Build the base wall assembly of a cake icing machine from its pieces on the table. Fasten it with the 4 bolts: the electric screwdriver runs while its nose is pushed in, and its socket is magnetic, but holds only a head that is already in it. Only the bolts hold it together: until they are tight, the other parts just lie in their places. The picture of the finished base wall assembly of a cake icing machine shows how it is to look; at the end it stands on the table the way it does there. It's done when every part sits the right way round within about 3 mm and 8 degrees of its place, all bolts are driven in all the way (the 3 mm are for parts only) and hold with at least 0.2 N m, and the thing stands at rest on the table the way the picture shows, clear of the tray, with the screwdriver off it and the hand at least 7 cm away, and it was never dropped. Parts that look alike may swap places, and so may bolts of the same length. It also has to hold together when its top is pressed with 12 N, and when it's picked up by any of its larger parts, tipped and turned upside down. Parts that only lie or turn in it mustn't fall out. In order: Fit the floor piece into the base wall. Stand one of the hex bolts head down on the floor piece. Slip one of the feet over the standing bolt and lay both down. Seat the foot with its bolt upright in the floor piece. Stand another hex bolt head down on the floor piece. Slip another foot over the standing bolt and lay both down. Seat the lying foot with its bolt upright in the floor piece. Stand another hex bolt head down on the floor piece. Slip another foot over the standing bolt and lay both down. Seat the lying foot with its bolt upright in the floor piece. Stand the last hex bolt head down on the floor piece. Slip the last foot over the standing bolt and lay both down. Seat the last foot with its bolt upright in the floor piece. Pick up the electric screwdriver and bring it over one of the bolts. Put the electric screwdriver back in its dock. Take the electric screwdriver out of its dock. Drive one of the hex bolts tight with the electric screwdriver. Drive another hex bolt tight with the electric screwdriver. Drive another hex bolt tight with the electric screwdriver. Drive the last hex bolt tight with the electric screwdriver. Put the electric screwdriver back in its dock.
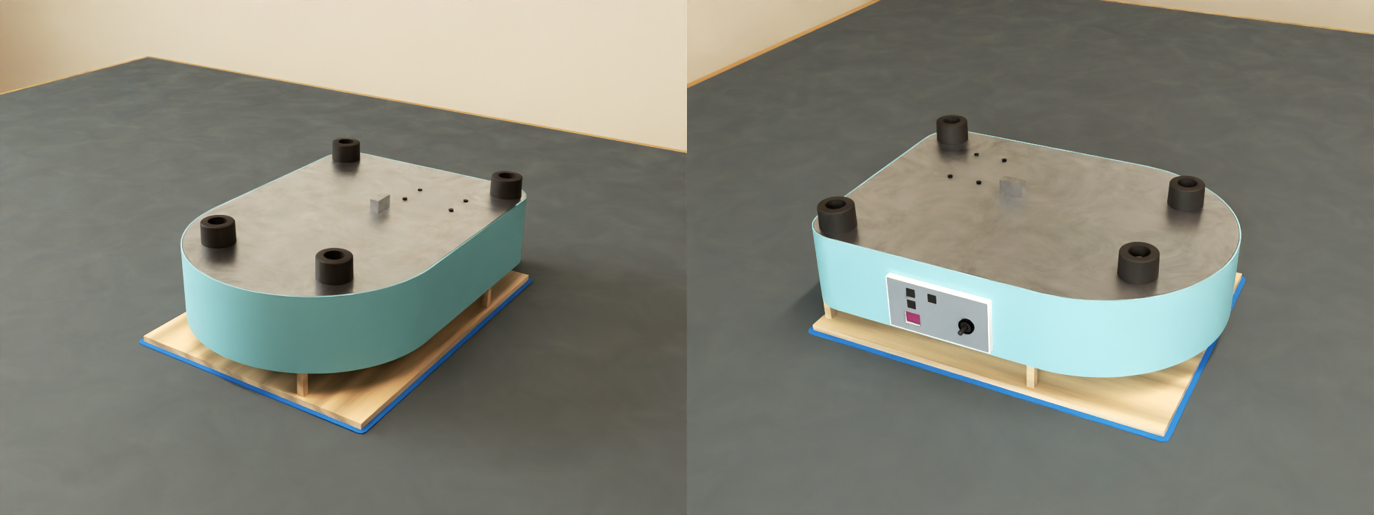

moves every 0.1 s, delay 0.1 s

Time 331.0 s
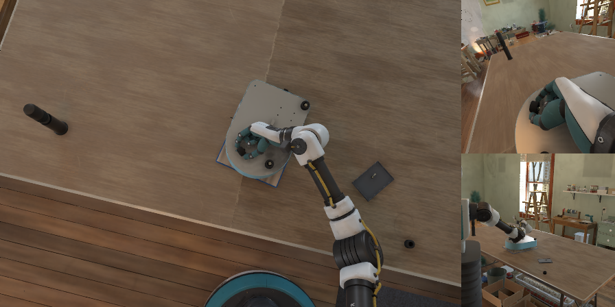C579 R509787306441567456440500580014t515527624i516568625m506543574r490541566l479539559e579748232

Rt499504500i499496500
Rt499500500i499500500
Rt500504499i500496499m500500499r500500499l500500499
Rt501506498i501494498m500500497r500500497l500500497
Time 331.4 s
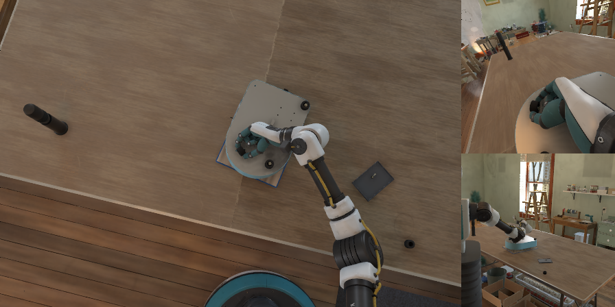C579 R509787306441567456440500580012t515529625i515568626m506543574r490541566l479539559e579748232

Rt501508498i501493498
Rm500500497r500500497
Rm500500497r500500497l500500498
Rm500500497l500500498
Rm500500497r500500497l500501498
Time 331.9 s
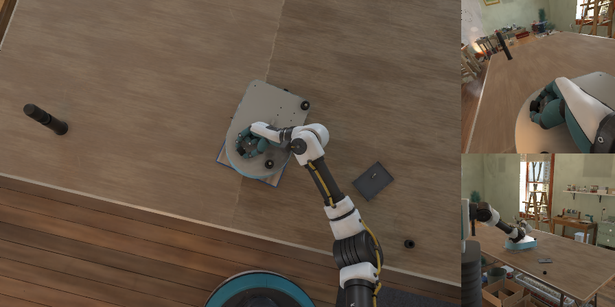C579 R510787306441567456440500580010t515529624i515567625m506543570r490541562l479540556e579748232

Rm500500497l500501498
Rm500500497r500501498
Rm500501498l500501498
Rr500501499
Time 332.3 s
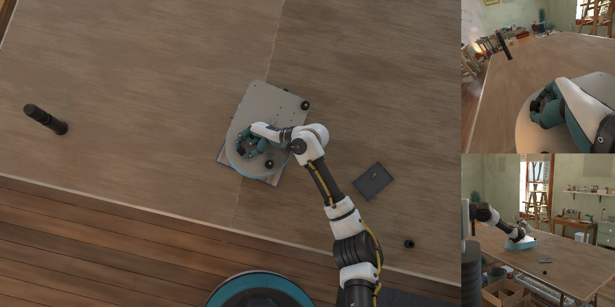C579 R509787306441567456440500580010t515529624i515567625m506544565r490541559l478541553e579748232

Rm500501499r500501499
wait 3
Ri501493499
R499497498502500497500t501513496i502488497
R498496497504500494500t501517495i502484496r499501499
R497495496507500491500m500500499
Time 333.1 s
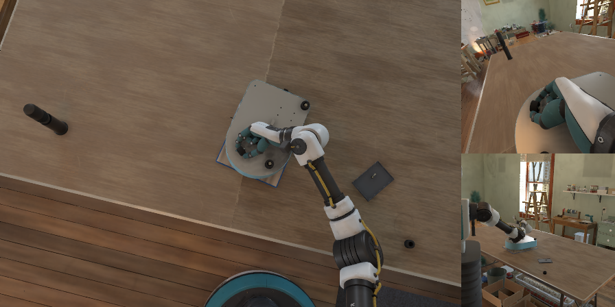C579 R510787306442569456440501580011t515530624i515567625m506545564r490542558l478541552e579748231

R497494496509500488500i502484495l500500499
R496494495511500486500i503483495r500500499
R495494495512500485500
R495494495512500484500
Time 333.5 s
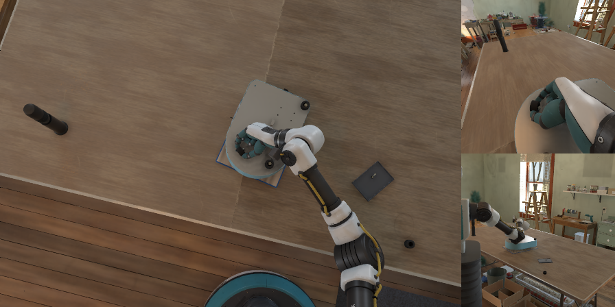C579 R509786305453581465441501580010t515531624i515566625m506545563r490543557l478541551e580750229

R496495496512500484500
R495496495512500484500
R495497495512500484500i502484495
R495496495511500484500
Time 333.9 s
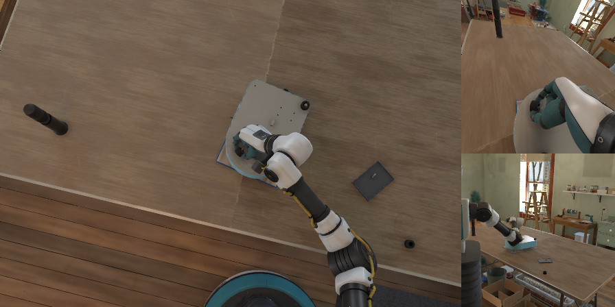C579 R508785305473594480441500581010t515530624i515566625m506545563r490543556l478541551e576755227

R495497495511500484500
R495498495512499484500
R495498495512499484500
R494497495512500484500
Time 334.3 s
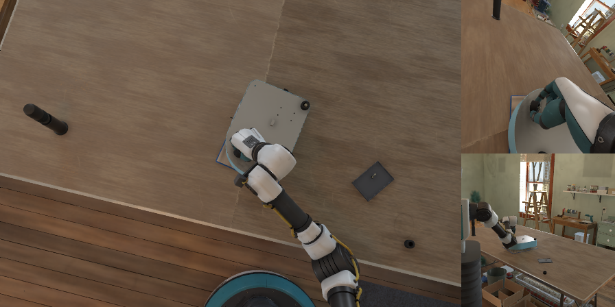C579 R507785304494600495441501581010t515530624i515566625m506545563r490543556l478541551e566761223

R494497494512500484500
R495496495512500484500
R496495496512500484500
R497493497511500484500
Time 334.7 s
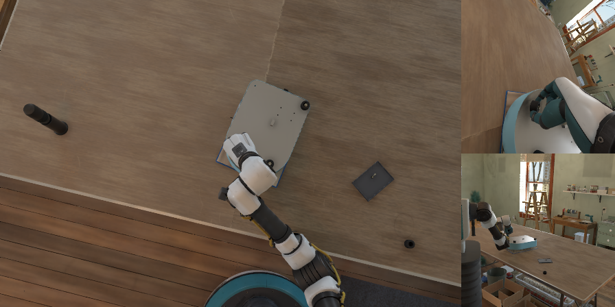C579 R506784303516598511441500580010t515530624i515566625m506545563r490543556l478541551e554766217

R497492496511500484500
R497492496512500484500
R497492496512500484500
R498492496512500484500
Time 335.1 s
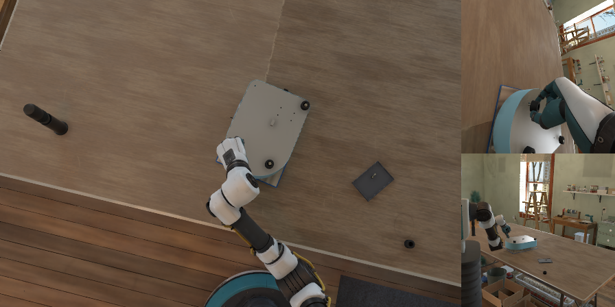C579 R505782302536590526441501581010t515530624i515566625m506545563r490543556l478541551e544768211

R498492497511500486500
R498494497509500488500
R498495498506500492500
R499497498503500495500
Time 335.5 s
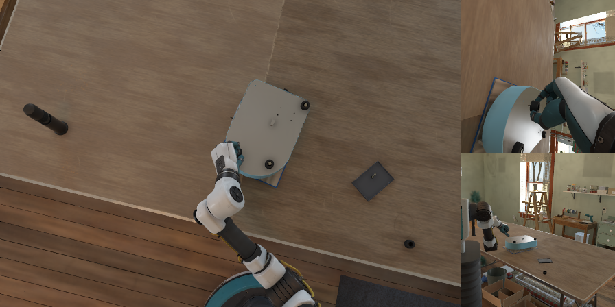C579 R505779302551578537441500581010t515530624i515566625m506545563r490543556l478541551e537770206

hold
R500498499
hold
hold
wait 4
